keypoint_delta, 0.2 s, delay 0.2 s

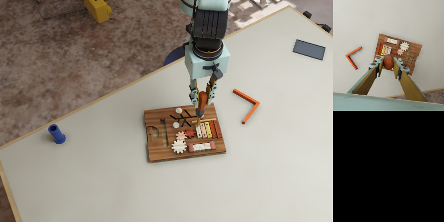R 117 876 627, 1 100 -4, -97 0 -25, 33. Base. Camera 1103, -1 83 55, 100 1 0

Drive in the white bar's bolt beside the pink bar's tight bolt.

R502499500468501494533501505
